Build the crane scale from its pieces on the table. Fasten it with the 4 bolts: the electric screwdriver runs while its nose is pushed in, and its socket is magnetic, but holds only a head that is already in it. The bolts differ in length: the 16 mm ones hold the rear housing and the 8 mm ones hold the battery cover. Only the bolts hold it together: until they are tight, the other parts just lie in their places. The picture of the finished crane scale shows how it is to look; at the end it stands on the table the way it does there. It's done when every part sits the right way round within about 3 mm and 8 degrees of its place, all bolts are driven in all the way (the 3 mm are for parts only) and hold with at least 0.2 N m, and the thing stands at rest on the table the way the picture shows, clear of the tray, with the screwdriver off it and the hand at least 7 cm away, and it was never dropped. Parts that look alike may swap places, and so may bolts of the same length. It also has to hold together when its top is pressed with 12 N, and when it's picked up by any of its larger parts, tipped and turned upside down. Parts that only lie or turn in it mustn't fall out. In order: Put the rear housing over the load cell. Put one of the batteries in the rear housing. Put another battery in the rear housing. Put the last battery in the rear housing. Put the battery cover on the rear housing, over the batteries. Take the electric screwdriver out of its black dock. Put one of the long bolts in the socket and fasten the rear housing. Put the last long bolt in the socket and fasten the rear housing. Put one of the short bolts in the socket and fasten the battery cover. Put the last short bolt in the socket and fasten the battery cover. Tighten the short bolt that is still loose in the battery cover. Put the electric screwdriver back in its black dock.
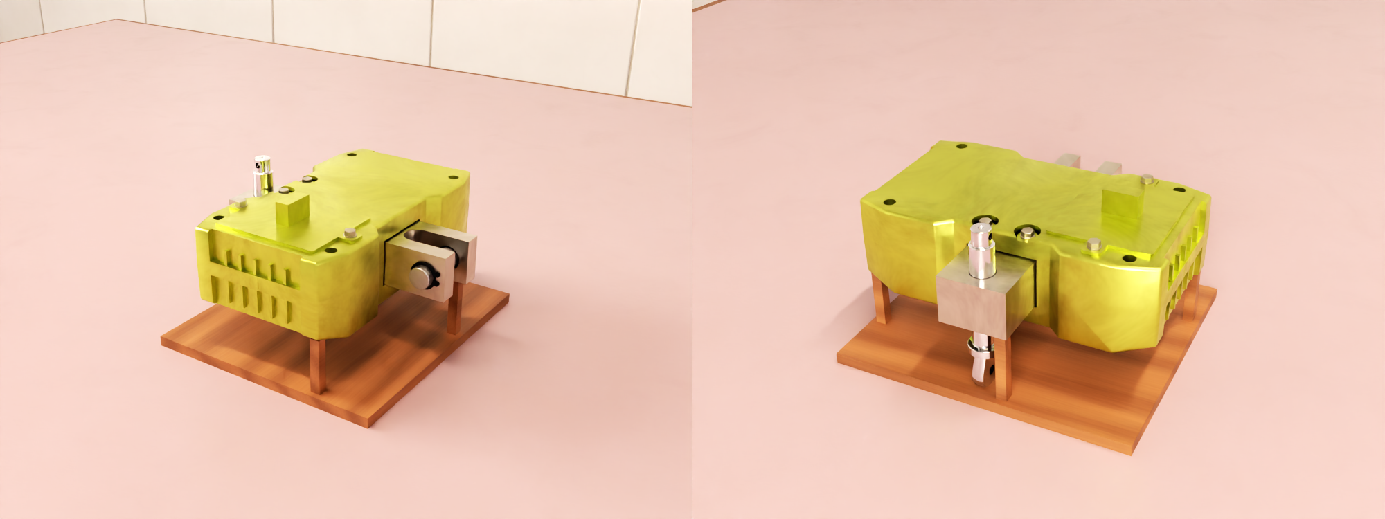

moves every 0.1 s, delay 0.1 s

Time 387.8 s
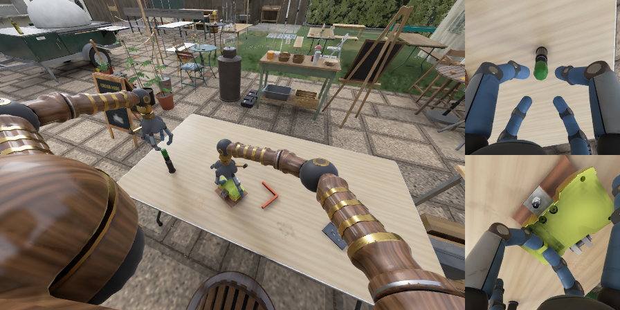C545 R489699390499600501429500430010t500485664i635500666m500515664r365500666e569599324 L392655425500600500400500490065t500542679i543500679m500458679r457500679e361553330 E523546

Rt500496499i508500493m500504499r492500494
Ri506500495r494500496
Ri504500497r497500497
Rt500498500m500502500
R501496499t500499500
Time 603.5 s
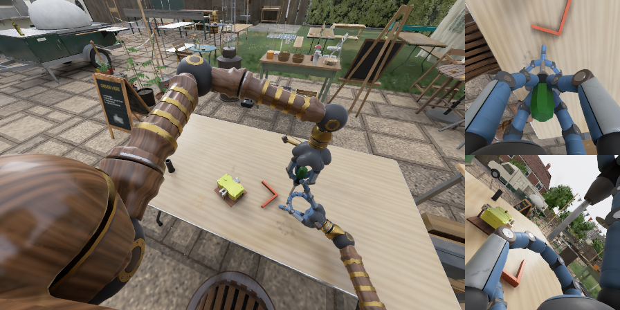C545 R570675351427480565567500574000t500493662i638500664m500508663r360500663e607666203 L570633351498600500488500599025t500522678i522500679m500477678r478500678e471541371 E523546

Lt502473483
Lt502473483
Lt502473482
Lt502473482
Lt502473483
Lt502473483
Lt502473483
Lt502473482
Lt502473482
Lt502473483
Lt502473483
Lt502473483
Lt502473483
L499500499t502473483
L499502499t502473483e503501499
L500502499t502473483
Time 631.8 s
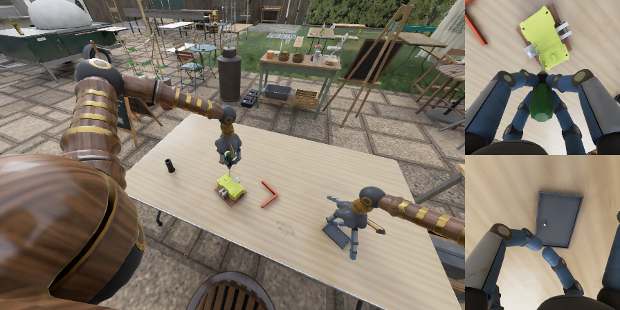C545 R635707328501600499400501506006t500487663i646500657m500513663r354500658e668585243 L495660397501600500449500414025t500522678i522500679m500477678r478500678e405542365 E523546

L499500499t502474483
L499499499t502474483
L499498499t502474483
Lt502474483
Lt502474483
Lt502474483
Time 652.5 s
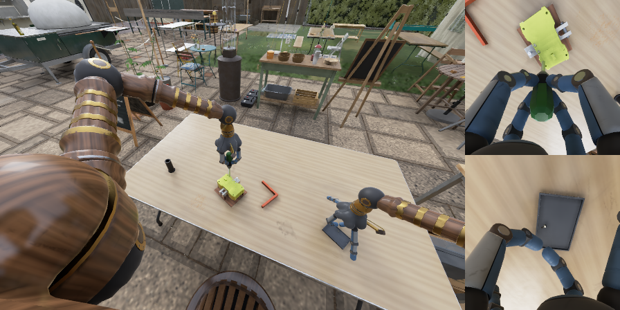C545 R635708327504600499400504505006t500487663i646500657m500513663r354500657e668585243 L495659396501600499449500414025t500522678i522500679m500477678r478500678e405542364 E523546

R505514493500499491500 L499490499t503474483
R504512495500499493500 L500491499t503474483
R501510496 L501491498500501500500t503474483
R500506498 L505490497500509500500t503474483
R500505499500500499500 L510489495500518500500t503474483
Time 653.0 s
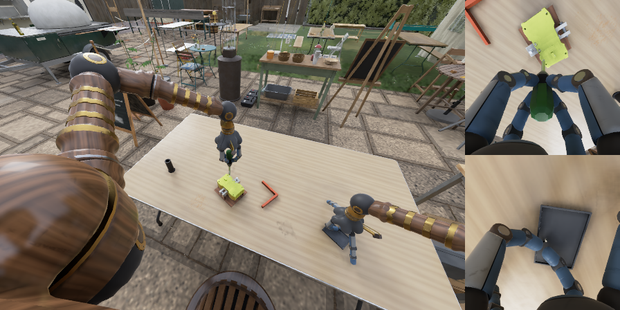C545 R638715325514599499401514504006t500487663i646500657m500513663r354500657e667587246 L495654396501600500447500415025t500522678i522500679m500477678r478500678e405538363 E523546

R500503499 L518486492500529500500t503474483e514500505
L523483489501539501500t503474483
R500500498 L527480487501545501500t503474483e520500507
L529478487500547500500t503474483e521500508
L529479488500548500500t503474483
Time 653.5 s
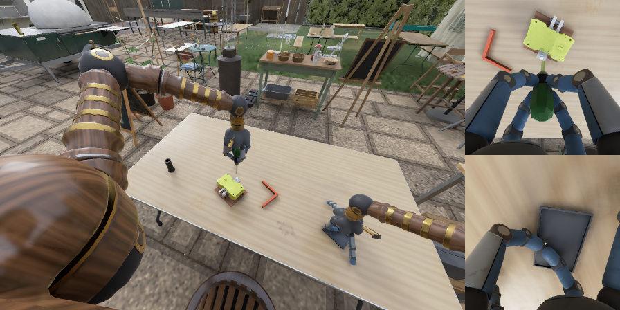C545 R638716325515599499401515504006t500487663i646500657m500513663r354500657e666588247 L508644391500600500403500476025t500522678i522500679m500477678r478500678e413537366 E523546

L529480488500548500500t503474483e523503508
R499500499 L529480487500547500500t503474483
R500499499 L529479487500547500500t503474483e524502507
L528479487499548500500t503474483
L528478489499548500500t503474483e526503506
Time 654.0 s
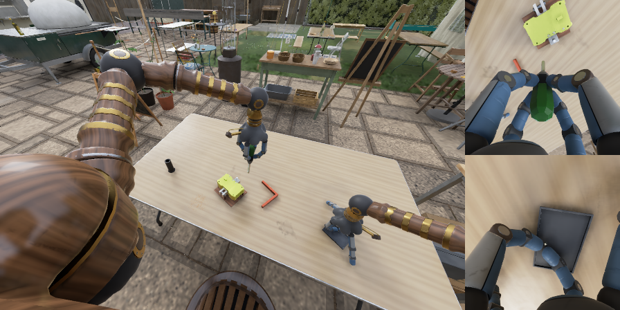C545 R638717325515599499401515504006t500487663i646500657m500513663r354500657e666588247 L522635385499600499416500554025t500522678i522500679m500477678r478500678e422538369 E523546

L526480489500546500500t503474483
L525481489500544500500t503474483e524502505
Rt500499500 L520484490499536500500t503474483
L514487492500526499500t503474483
L507493496500515499500t503474483
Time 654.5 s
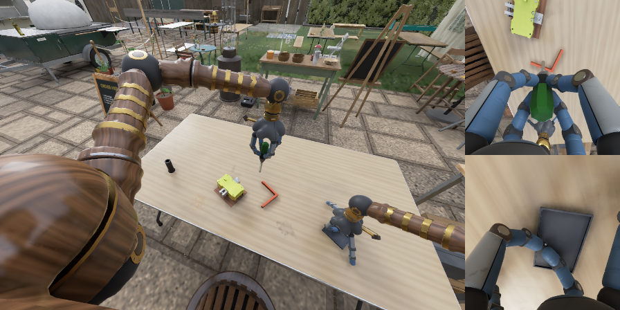C545 R638717325514599499401514504006t500487663i646500657m500513663r354500657e666588247 L536626380498600498479501598025t500522678i522500679m500477678r478500678e434539372 E523546

Lt503474483
Lt503474483
Lt503474483
Lt503474483
Lt503474483
L499498499t503474483
Rt500504500m500496500 Lt503474483e504499500
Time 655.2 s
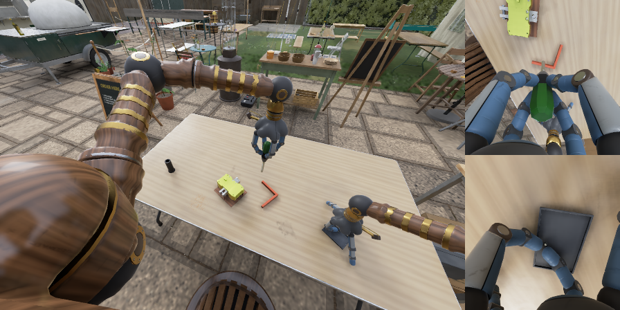C545 R638717325514599499401515504007t500487663i646500657m500513663r354500657e666588247 L537625380499600499488501599025t500522678i522500679m500477678r478500678e435540372 E523546

Rt500505500m500495500 Lt503474483
Rm500495500 Lt503474483
Rt500505500m500496500 Lt503474483
Rt500502499i498500502m500497498r502500502 Lt503474483
Rt500503498i493500506m500495496r507500506 Lt503474483
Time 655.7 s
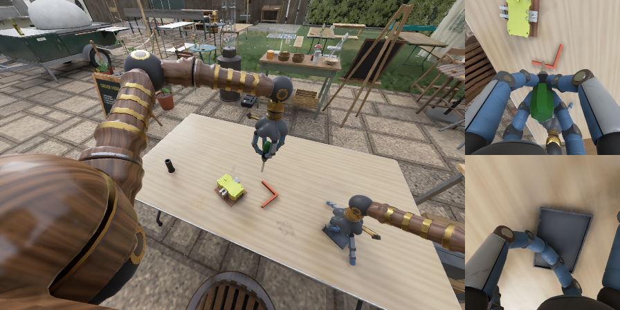C545 R638717325515599499401515504000t500492663i646500657m500509664r354500658e666588247 L537625380499600499488501599025t500522678i522500679m500477678r478500678e435539372 E523546

Rt500503497i492500506m500494495r508500506 Lt503474483
Ri492500506r508500506 Lt503474483
Ri492500506r508500506 Lt503474483
Ri492500505r508500505 Lt503474483
Ri492500505r508500505 Lt503474483m499539471
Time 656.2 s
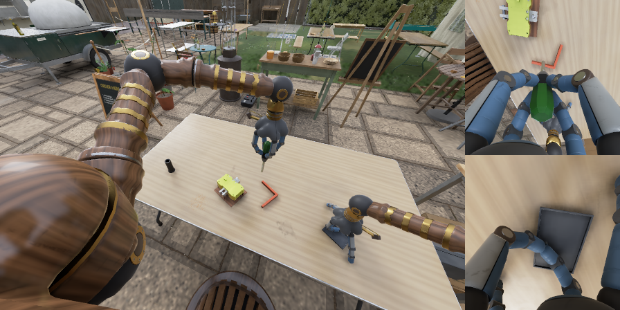C545 R638717325514599499401515504000t500492663i635500666m500508663r365500666e666588247 L537625380499600499488501599025t500522678i522500679m500477678r478500678e435539372 E523546

R499499499500501500500t500503498i492500505m500495497r508500505 Lt503474483
R499499496500504501500r504500503 Lt503474483
R499500493500510502500t500502499i498500502m500496498r502500502 Lt503474483
R499500492501520505500i501501499r499500500 Lt503474483
R499501491503528508500i504501498r498499499 Lt503474483
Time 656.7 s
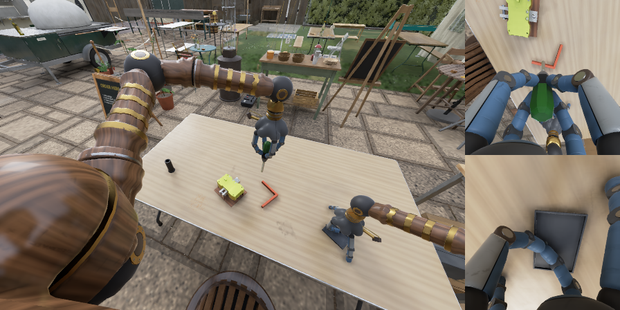C545 R638717323512599497402512515000t500492663i628499671m500508663r370501670e666589245 L537625380499600499488501599025t500522678i522500679m500477678r478500678e435539372 E523546

R498501490503532508500i504501497m500497498r497499498e501517474 Lt503474483
R497500490503532506500t500502499i504501498r497499498 Lt503474483
R494500491503532503500i503501498 Lt503474483
R493500492501530501500r498500498e497515486 Lt503474483
R492500493500523501500i501501499r498500498 Lt503474484
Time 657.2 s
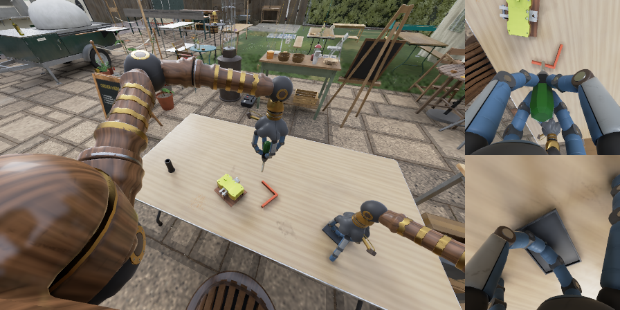C545 R636717318500600499426501567000t500492663i634499667m500507663r367500668e667597231 L537625380499600499488501599025t500522678i522500679m500477678r478500678e435539372 E523546

R492500494500515500500i501500499 Lt503474484
R491500493i502500499r498500499 Lt503474483
R491499492t500501499 Lt503474483
R491499493500500500500 Lt503474483
R491499494 Lt503474484
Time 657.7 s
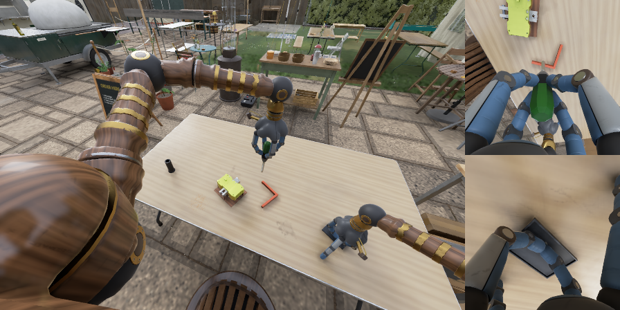C545 R632717315500600499440500580000t500492663i637500665m500507663r364500666e666601227 L537625380499600498488501599025t500522678i522500679m500477678r478500678e435539372 E523546

R492499495500502500500i501500499 Lt503474484
R494499496500503500500 Lt503474483
R496499497 Lt503474483
Ri499500500 Lt503474483
Ri499500500r499500499 Lt503474484
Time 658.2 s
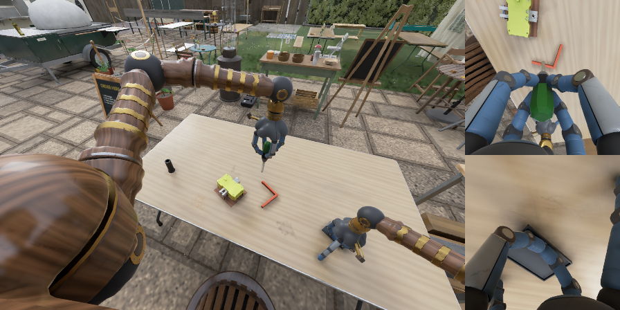C545 R630717313500600499442500582000t500492663i637500665m500507663r364500666e666602225 L537625380499600499488501599025t500522678i522500679m500477678r478500678e435539372 E523546

Lt503474484
Lt503474484
Lt503474483
Lt503474483
R498499499m500499499 Lt503474483
R499499499t500500501m500499500 Lt503474484
Rt500499500m500501500 Lt503474484
R500500500t500498500m500502500 Lt503474483
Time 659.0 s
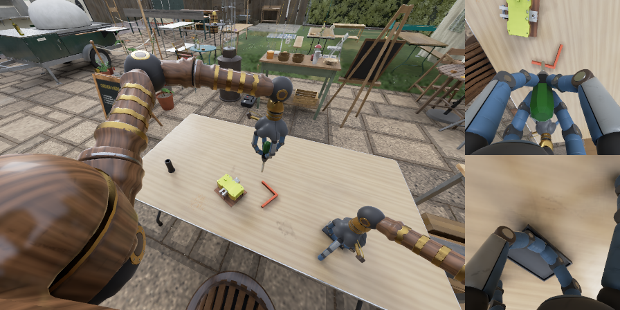C545 R630717313500600499442500582000t500492663i636500665m500507663r363500665e666602225 L537625380499600499488501599025t500522678i522500679m500477678r478500678e435539372 E523546

Rt500497500m500503500 Lt503474483
Rt500496500m500504500 Lt503474483
Ri504500497m500504500r496500497 Lt503474483
R499499499i507500495r494500495 Lt503474483
Rt500505500i509500493m500495500r491500493 Lt503474483
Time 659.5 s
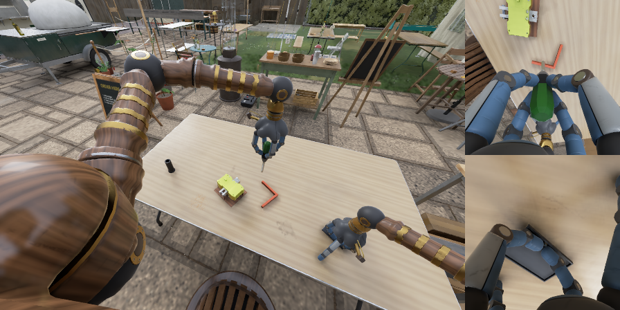C545 R630718313500600499442500582004t500488663i638500664m500512663r361500664e666602225 L537625380499600499488501599025t500522678i522500679m500477678r478500678e435539372 E523546

Rm500495500 Lt503474483r538500474
Rt500505500m500495500 Lt503474483
Rt500501499i501500499m500498498r501500500 Lt503474483m499539472
Rt500502497i495500505m501496496r504500504 Lt503474483
R499500500i492500506r507500506 Lt503474483r538499473
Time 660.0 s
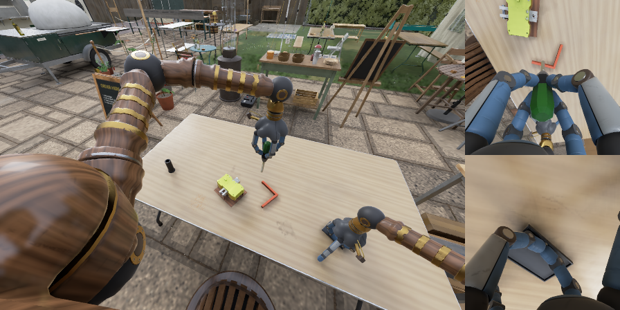C545 R630718313500600499442500582000t500493663i645500658m499508663r355500658e666602225 L537625380499600499488501599025t500522678i522500679m500477678r478500678e435539372 E523546

Rt500503498m500496497r508500506 Lt503474483
Ri493500506m500496498r508500506 Lt503474483
R499499499i498500501r508500506 Lt503474483
Rr508500505 Lt503474483
Ri499500501r508500505 Lt503474483
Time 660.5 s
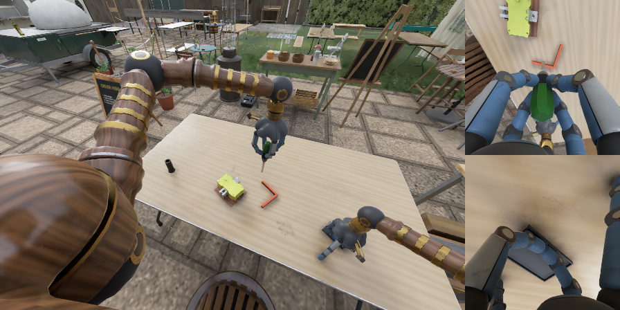C545 R630718313500600499442500582000t500493662i634500667m500508663r366500667e666602225 L538625380499600499488501599025t500522678i522500679m500477678r478500678e435539372 E523546

Ri494500504r507500504 Lt503474483
Rt500502499i494500504m500497498r507500504 Lt503474483
R498500498i499500501r505500503 Lt503474483
R497500498i499500500r502500502 Lt503474483
Rt500501499i500500499m500498498r500500501 Lt503474483i461501473
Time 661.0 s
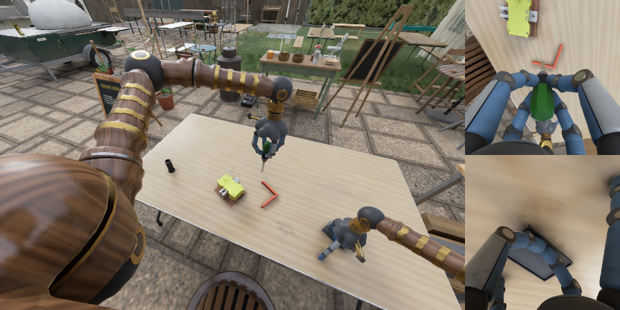C545 R630717313500600499442500582000t500493663i633500668m500508663r369500669e666602225 L538625380499600499488501599025t500522678i522500679m500477678r478500678e435539372 E523546

R498499499i503500498r499500500 Lt503474483
R500498500i500500499r499500499 Lt503474483
R501495501i500500499m501498499r497500497 Lt502474483
R502490502i501500499 Lt502474483
R502487502i502500499e503491505 Lt502474483
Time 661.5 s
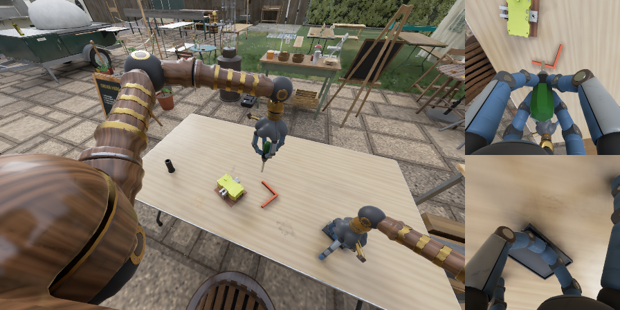C545 R631716313500600499442500582000t500493663i633500667m500508663r367500668e666601225 L537625380499600499488501599025t500522678i522500679m500477678r478500678e435539372 E523546

R502484502i502500499r498500499 Lt502474483m500539472
R501487501 Lt502474483
R500494500 Lt502474483
Rr499500500 Lt502474483i461500473
Lt502474483
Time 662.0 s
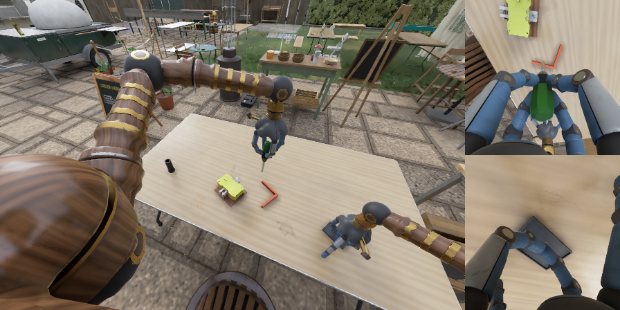C545 R632711314500600499442500581000t500493663i635500666m500508663r364500666e667597225 L537625380499600499488501599025t500522678i522500679m500477678r478500678e435539372 E523546

Lt502474483
Ri501500499r497500497 Lt503474483
Lt503474483
Lt503474483
Lt503474483
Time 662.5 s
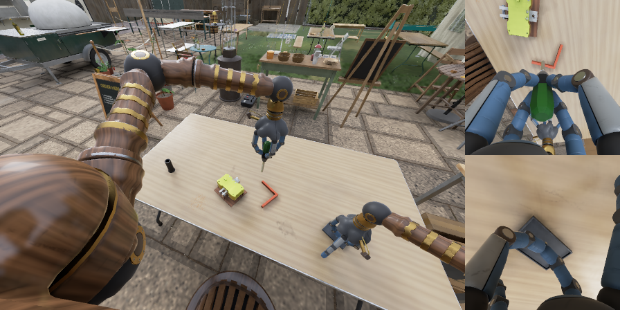C545 R632711314500600499442500582000t500493663i636500665m500508663r365500666e667597225 L537625380499600499488501599025t500522678i522500679m500477678r478500678e435539372 E523546

Lt503474483
Rm500498499 Lt503474483
Rr494500495 Lt503474483
Lt503474483
Lt503474483m499539472
Lt503474483
Lt503474483
Lt503474483
Lt503474483
Lt503474483r538500473
Lt503474483
Lt503474483
Lt503474483
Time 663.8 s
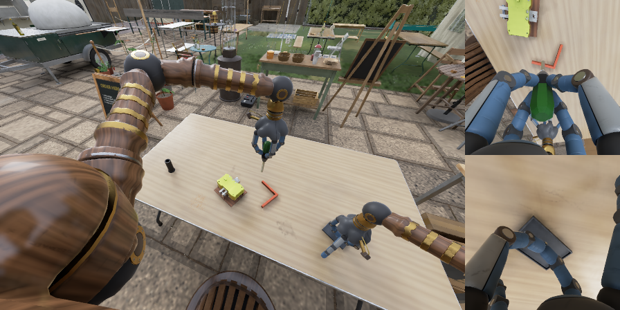C545 R632711314500600499442500582000t500493663i636500665m500507663r364500666e667597225 L537625380499600499488501599025t500522678i522500679m500477678r478500678e435539372 E523546

Lt503474483
Lt503474483
R496492501 Lt503474483
R490482505 Lt503474483
R484471509 Lt502474483
R480462511 Lt502474483
R478458513e503481519 Lt502474483
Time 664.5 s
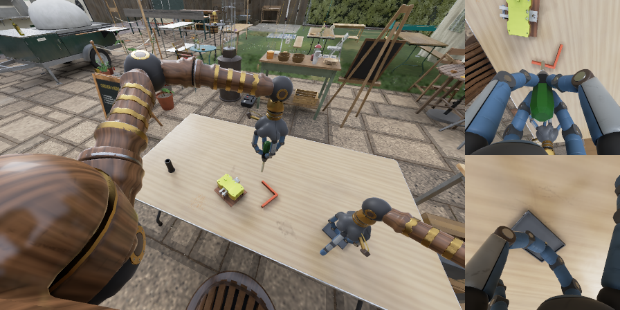C545 R628704316500600499442500582000t500493663i636500665m500507663r364500666e668594227 L537625380499600499488501599025t500522678i522500679m500477678r478500678e435539372 E523546

R477457513 Lt502474483
R476459513501501501500 Lt502474483
R476463513502503503500 Lt502474483
R477470512505506507500e500498503 Lt502474483
R479478512507509510500m499499499 Lt502474483
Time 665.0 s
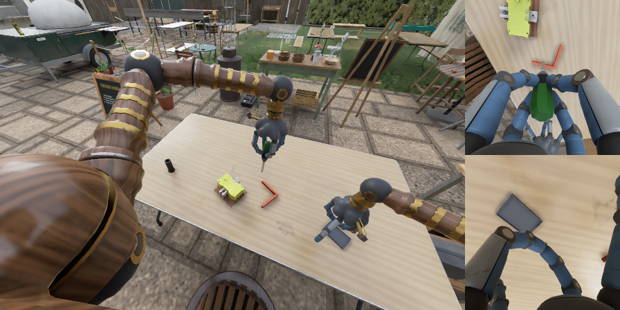C545 R616682324498600501444498583000t500493663i636500665m500507663r364500666e669586234 L538625380499600498488501599025t500522678i522500679m500477678r478500678e435539372 E523546

R481487511509512513500 Lt502474483r538499473
R482493510511515517500 Lt502474483
R482498509512516520500 Lt502474483
R482501508512516521500 Lt502474483
R482501508511516522500m500498499e481547460 Lt502474483
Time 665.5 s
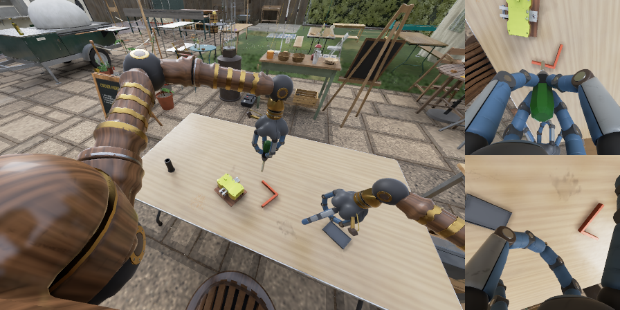C545 R605674330475595521469472591000t500493663i636500665m499508663r364500666e668597221 L537624380499600498488501599025t500522678i522500679m500477678r478500678e435538372 E523546

R482501509510515523500 Lt502474483
R481501510509514524500 Lt502474483
R481502510508514525500 Lt502474483
R482502509507513526500e467547476 Lt502474483
R481502509506511526500 Lt502474483
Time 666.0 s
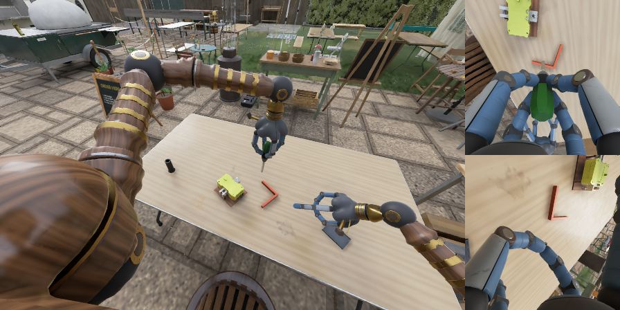C545 R595675337448572546512453587000t500493663i636500665m499507663r364500666e655623202 L538625380499600499488501599025t500522678i522500679m500477678r478500678e435539372 E523546

R480502509506510526500 L504499494t502474483
R479502510505509527500 L512500487t502474483
R480502510504508528500 L522501479t502474483e526501502
R480502510504506528500 L530502472t502474483
R481502511504504528500m501499499 L535502467t502474483e539502501
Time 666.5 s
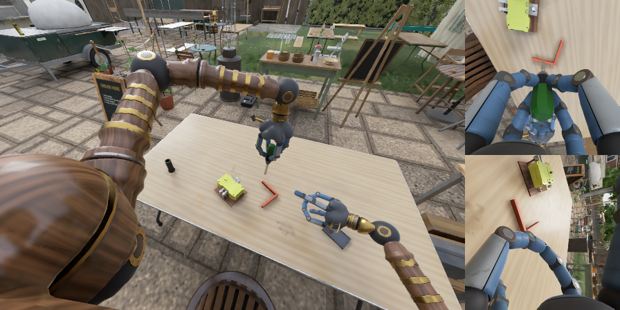C545 R584675343430535562550462578000t500493663i636500665m499507663r364500666e633648194 L543626375499600498488501599025t500522678i522500679m500477678r478500678e441539373 E523546

R480503511503503528500e455533514 L535502466t502474483
R480503511502501527500e467523516 L533501467t502474483
R481502510502500526500e470521519 L530501469t502474483
R485501509502500522500 L523502475t502474483
R489500506502499516500 L516503483t502474483
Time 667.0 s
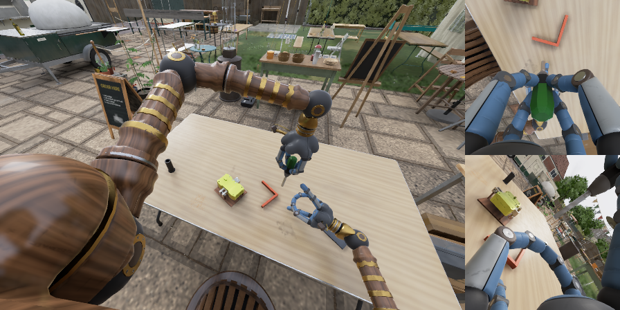C545 R574675349425493566567490574000t500493663i636500665m500507663r364500666e610664200 L562627358498600499487501599025t500522678i522500679m500477678r478500678e461540372 E523546

R492500503501499509500 L509504489t502474483
R495500501 L506505493t502474483m500539472
L505506495t502474483e509503499
R498499499m499498499 L505506495t502474483
L503504495t502474483
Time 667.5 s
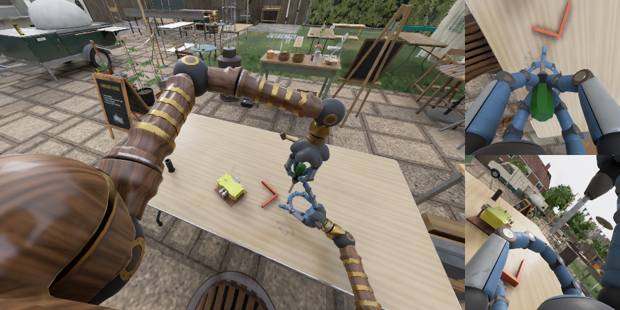C545 R571675351427480565567500574000t500493663i636500665m500507663r364500666e603669203 L569631352498600499487501599025t500522678i522500679m500477678r478500678e469542371 E523546

L501502497t502474483
L499500499t502474483
Rm500499499 Lt502474483
Lt502474483
Lt502474483
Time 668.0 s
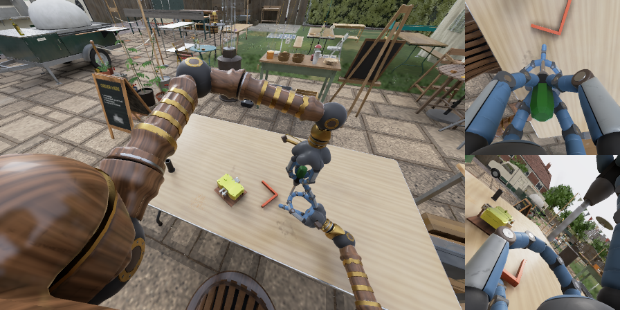C545 R570675351427480565567500574000t500493663i636500665m499507663r364500666e603669203 L570633351499600499488501599025t500522678i522500679m500477678r478500678e471543371 E523546

Lt502474483
Lt502474483r538500473
Lt502474483
Lt502474483
Lt502474483
Lt502474483
Lt502474483
Lt502474483
Lt502474483
Lt502474483
Lt502474483
Lt502474483
Lt502474483
Lt502474483m499539472
Lt502474483
Lt502474483
Lt502474483
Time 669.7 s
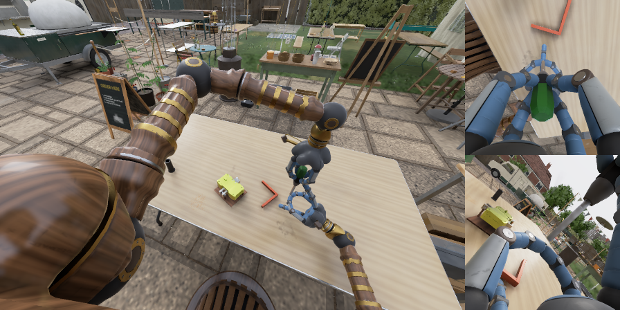C545 R570675351427480565567500574000t500493663i636500665m499507663r364500666e603669203 L570633351499600499488501599025t500522678i522500679m500477678r478500678e470543371 E523546

Lt502474483
Lt502474483
Lt502474483
Lt502474483
Lt502474483
Rm501498498 Lt502474483
Lt502474483
Lt502474483
Lt502474483
Lt502474483
L499499499t502474483
L499500499t502474483
L500501499t502474483
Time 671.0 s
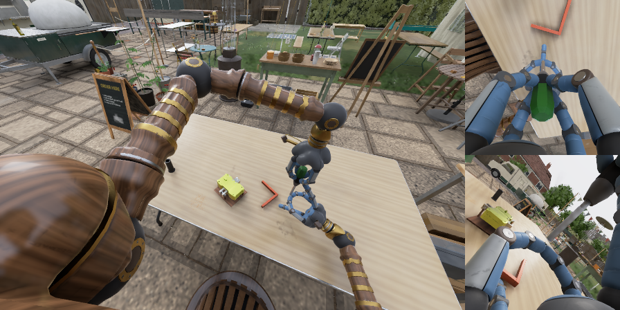C545 R570675351427480565567500574000t500493662i636500665m500507663r364500666e603669203 L570633351499600499488501599025t500522678i522500679m500477678r478500678e471543371 E523546

Lt502474483
Rm500498498 L499500499t502474483
L498500500t502474483
L498501500t502474483
Lt502474483
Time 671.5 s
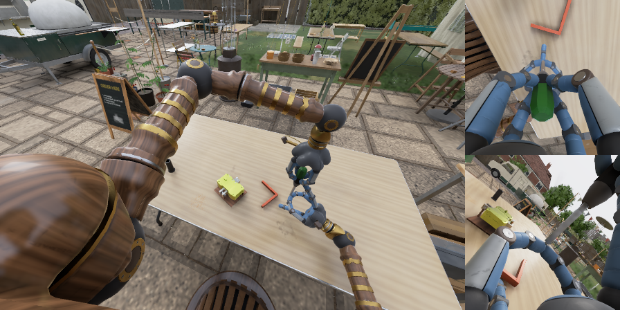C545 R570675351427480565567500574000t500493662i636500665m500507663r364500666e603669203 L570634351499600499488501599025t500522678i522500679m500477678r478500678e471544372 E523546

L499501499t502474483
L499501499t502474483
Lt502474483
L498498499t502474483
L498496499500498500500t502474483
L498495499500490500500t502474483
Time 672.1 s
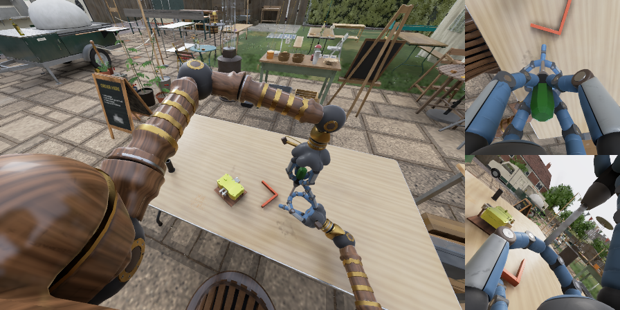C545 R570675351427480565567500574000t500493662i636500665m500508663r364500666e603669203 L571635351499600498488501599025t500522678i522500679m500478678r478500678e471544372 E523546

L499497499501484500500t502474483e502496499
L499501499501487500500t502474483
L498503499500494500500t502474483
L498500499499497500500t502474483i462500474
Rm500497498 L498496500500497500500t502474483
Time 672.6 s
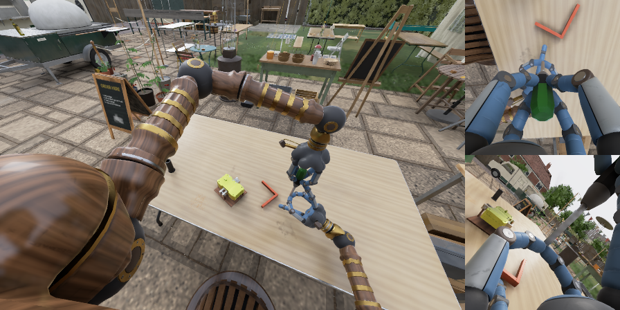C545 R570675351427480565567500574000t500493662i636500665m500508663r364500666e603669204 L570635351499600499469501595025t500522678i522500679m500478678r478500678e471544372 E523546

L498495499500491500500t502474483e501496499
Rt500501500 L499497499500485500500t502474483
Rm499497498 L499500499500487500500t502474483
L498502499500493500500t502474483
Rm500497498 L498500499t502474483
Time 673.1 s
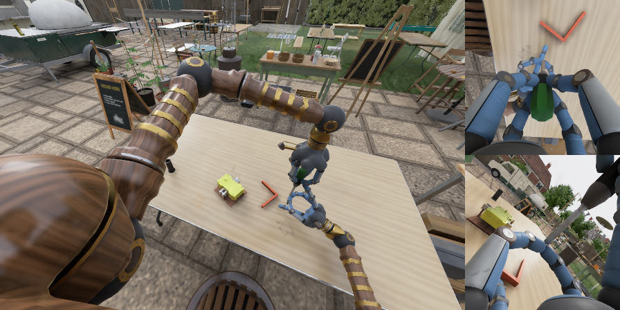C545 R570675351427480565567500574000t500493663i636500665m500508663r364500666e603669204 L571635351499600498453501588025t500522678i522500679m500477678r478500678e471543371 E523546

L498495500500498499500t502474483m500539472
L498495499500491499500t502474483e500496499
L498497499500484500500t502474483
L499500499500487500500t502474483
L499502499500494500500t502474483
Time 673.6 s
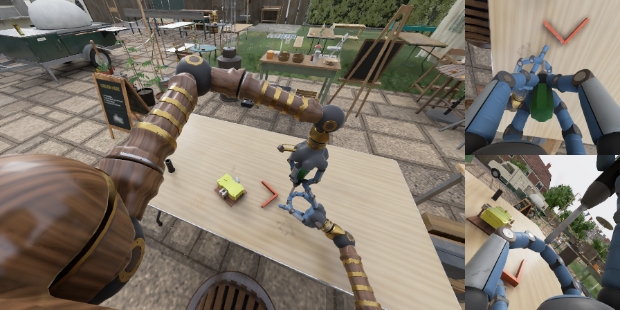C545 R570675351427480565567500574000t500492663i636500665m500508663r364500666e603669203 L570635351499600498440501580025t500522678i522500679m500477678r478500678e471541371 E523546

L499500499500497500500t502474483
L499495499500497500500t502474483
L498495499500491499500t502474483
L498497499500485499500t502474483e500496499
L499500499500487500500t502474483
